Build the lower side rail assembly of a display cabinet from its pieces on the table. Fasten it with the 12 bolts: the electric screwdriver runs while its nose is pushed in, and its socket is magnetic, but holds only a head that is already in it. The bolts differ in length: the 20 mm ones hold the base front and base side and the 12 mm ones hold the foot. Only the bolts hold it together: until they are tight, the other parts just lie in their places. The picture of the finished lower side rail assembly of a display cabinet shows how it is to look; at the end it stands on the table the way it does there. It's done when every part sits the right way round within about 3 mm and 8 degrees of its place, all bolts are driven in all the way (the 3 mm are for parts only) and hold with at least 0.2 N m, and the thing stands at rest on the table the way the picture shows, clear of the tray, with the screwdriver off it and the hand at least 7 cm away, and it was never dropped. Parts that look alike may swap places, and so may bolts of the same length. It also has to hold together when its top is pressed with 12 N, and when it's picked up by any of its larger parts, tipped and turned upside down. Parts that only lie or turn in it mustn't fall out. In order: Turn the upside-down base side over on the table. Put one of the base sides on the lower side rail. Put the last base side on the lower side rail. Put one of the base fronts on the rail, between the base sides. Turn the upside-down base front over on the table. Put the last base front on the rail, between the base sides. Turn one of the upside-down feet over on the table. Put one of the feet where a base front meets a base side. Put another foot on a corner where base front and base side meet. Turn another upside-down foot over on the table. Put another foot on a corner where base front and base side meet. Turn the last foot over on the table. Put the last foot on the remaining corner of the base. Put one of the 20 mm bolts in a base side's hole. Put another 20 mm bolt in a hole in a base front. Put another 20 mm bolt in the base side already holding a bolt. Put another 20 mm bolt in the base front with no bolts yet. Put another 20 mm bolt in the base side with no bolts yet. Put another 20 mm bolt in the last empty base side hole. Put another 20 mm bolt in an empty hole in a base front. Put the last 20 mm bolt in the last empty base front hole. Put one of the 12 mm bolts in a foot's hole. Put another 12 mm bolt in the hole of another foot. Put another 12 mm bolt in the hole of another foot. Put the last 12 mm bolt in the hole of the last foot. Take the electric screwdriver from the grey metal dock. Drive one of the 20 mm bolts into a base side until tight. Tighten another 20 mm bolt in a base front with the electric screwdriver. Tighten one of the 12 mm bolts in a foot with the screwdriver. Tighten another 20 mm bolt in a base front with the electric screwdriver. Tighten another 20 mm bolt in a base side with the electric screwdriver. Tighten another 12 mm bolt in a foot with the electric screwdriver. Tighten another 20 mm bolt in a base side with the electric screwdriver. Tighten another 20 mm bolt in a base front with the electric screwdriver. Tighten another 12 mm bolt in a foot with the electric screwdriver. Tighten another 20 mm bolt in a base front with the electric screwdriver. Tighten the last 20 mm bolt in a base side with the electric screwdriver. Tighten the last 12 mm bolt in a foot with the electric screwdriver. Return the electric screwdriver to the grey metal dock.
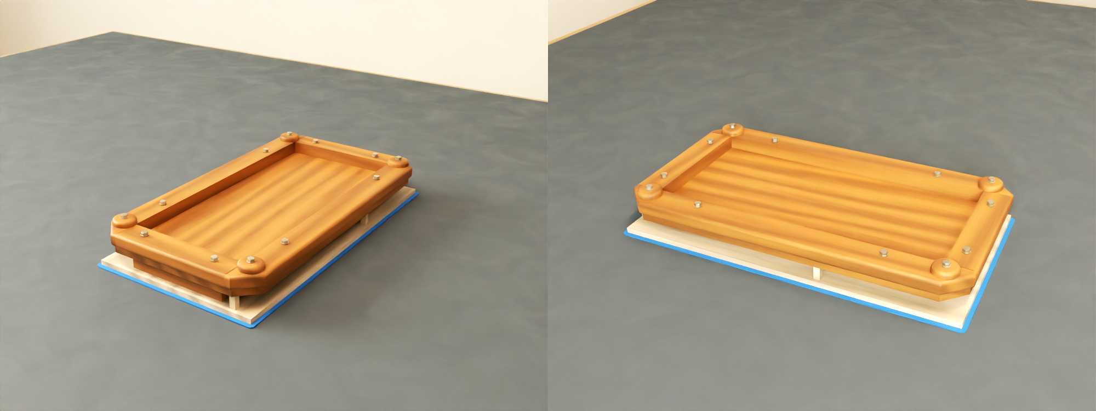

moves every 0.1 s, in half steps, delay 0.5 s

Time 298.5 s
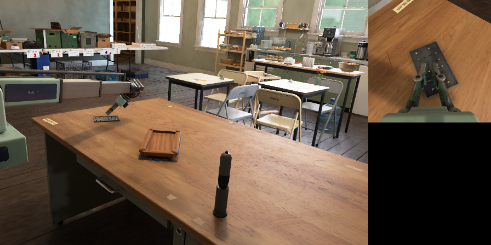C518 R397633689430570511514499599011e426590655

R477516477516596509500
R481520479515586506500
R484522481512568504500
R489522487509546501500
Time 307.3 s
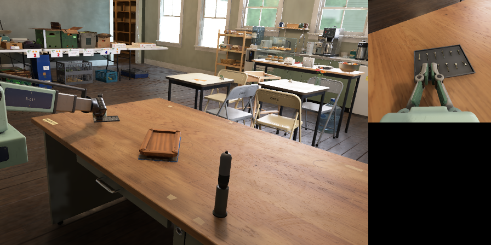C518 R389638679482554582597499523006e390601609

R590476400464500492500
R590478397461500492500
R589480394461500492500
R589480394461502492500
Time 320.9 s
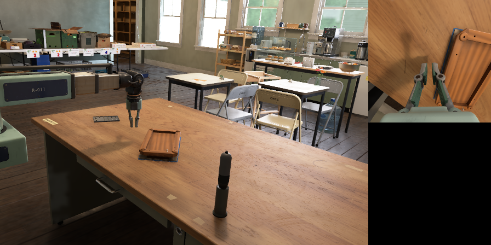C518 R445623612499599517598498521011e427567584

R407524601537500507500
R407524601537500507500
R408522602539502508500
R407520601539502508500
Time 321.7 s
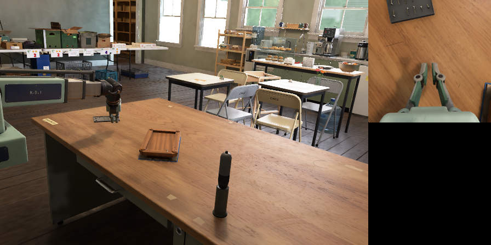C518 R414630644491584553598498519011e404580592

R417520593535502505500
R425524582531500505500
R446524560522500503500
R466524537513500502500
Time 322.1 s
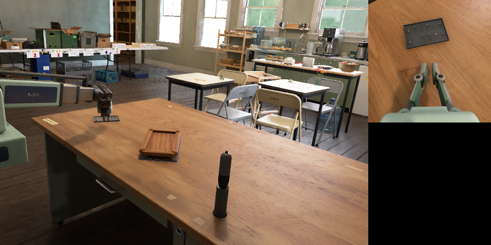C518 R399632660489571569598498518011e393588598

R483516517
R493510507
R498504503502500501500
hold
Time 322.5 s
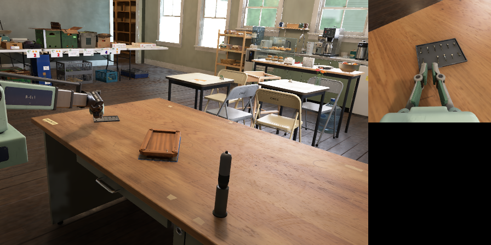C518 R386636674487557581599498517011e384598605

hold
hold
hold
hold
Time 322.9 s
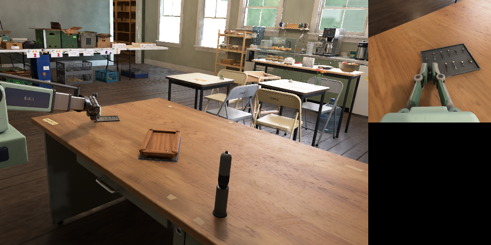C518 R383638677487553584599498516011e382601607

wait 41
R500502500500498500500
R500506500500496500500
R500508500500494500500
R500508500
R502506501500496500500
R504504501500492500500
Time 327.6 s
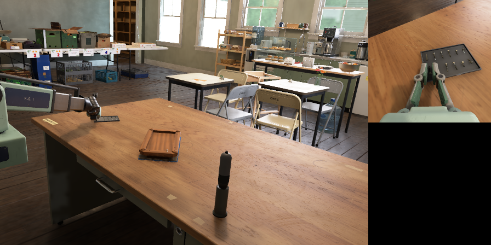C518 R383638678487553584599499517011e382601607

R506504502500484500500
R509504501500474500500
R509506504500468500500
R509504504500462500500
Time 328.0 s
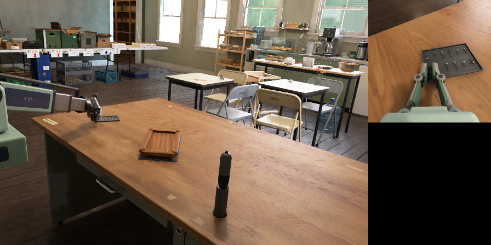C518 R383639678484553583598499519011e383602607

R509502504500460500500
R509502504500460500500
R509502504500464500500
R505500503500472500500
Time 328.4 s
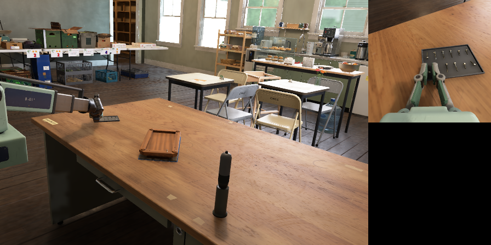C518 R384640678475553581595499530010e389603609

R505500503500480500500
R502496501
R500492500
R498488499
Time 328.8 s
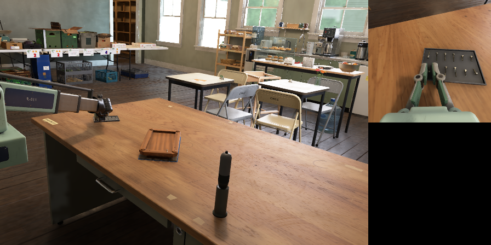C518 R385640679457553573586498552011e399603614

R498488496
hold
R498494499
hold
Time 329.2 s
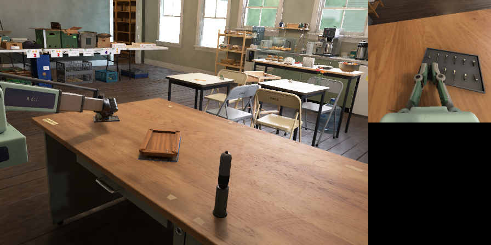C518 R386640679452553570582498557011e402603617

hold
R500500500
hold
hold
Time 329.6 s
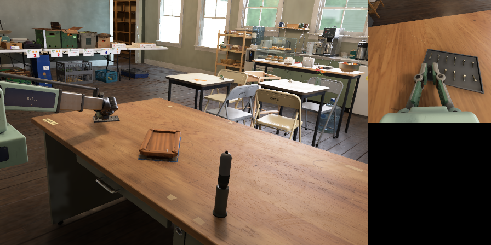C518 R386638679452553570582498557011e402602616

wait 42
R500502500
R499506502
R500510503500502500500
R500512503
R502512501
R500510500
R500506500500502500489
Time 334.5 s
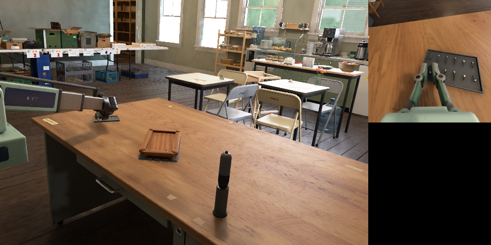C518 R386639679452553570582498557011e402602616

hold
R500502500
hold
hold
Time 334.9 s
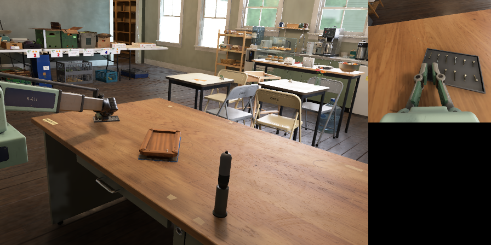C518 R386640679453553570582498557011e402603616

hold
hold
hold
hold
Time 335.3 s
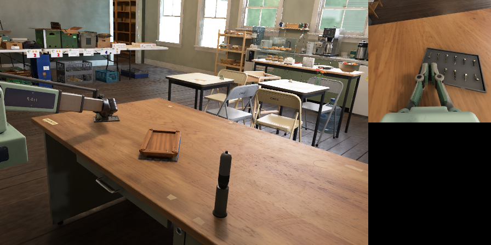C518 R386641679453553571583498556006e402604616

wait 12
R500500500
R500496500
R501488498
R502478497
R515472486495500497500
R532472471490500493500
R559472448481500489500
R578472428474500484500
R595472410469500481500
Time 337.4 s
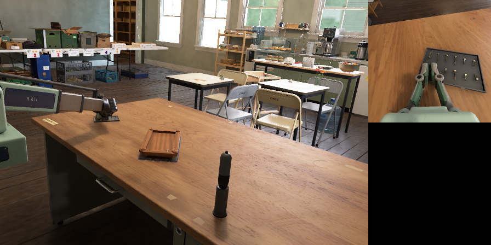C518 R386639679453553571583499556006e402602616

R603474403468500480500
R609478401466500479500
R611478402466500479500
R610478404465500477500
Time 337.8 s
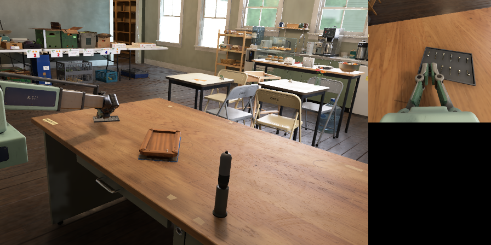C518 R391635674455559567583499556006e407594612

R608480402465500477500
R607480404465500477500
R605480403465500477500
R607478404465500477500
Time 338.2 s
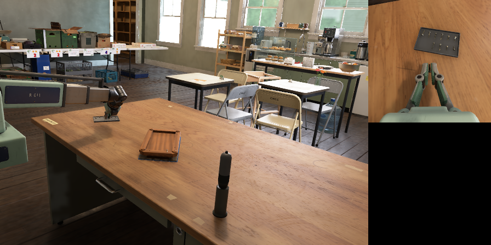C518 R410631657464576554583499556006e417584604

R606476401465500477500
R608474402466500476500
R610474404466500476500
R610474404465498477500
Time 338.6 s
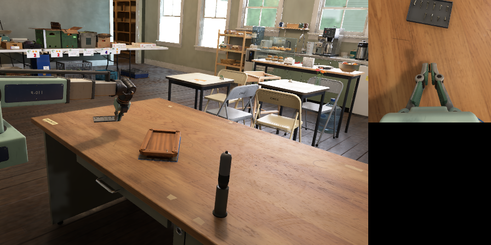C518 R425628644473587540583500556006e426575599

R609474401465498477500
R609478398465500477500
R607482397465500477500
R606492399466500479500
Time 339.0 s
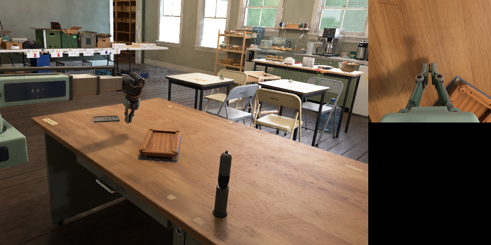C518 R442624628484596523583500556006e435567594

R609502401465500477500
R608512402465500477500
R608516402465500477500
R605520403465498477500
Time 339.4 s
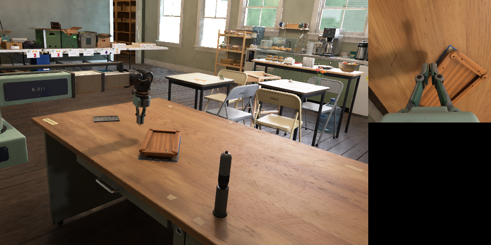C518 R461620611498600503583500556006e445563590

R604520405465498477500
R596526416469498478500
R582530428474500482500
R560532449482500487500
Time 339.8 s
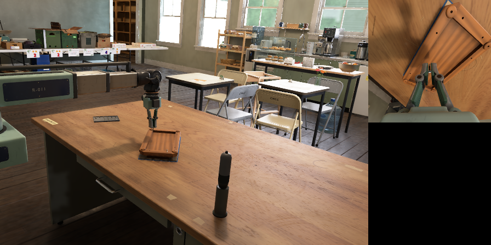C518 R476620597508599486583501556006e454564586

R536530469489500492500
R518524485
R505514496
hold
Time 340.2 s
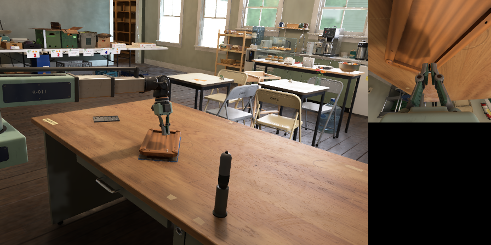C518 R493624582520593469583501556006e462570582

hold
hold
hold
hold
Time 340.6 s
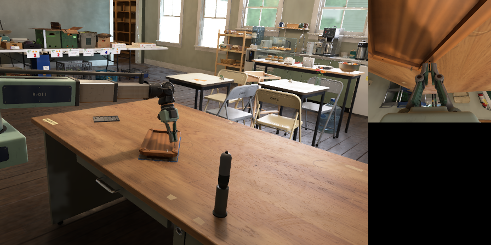C518 R499628577524590463583501556006e465575581

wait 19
R500502500
hold
R500506500
R500506500
R500508500
R500508500
R500510500
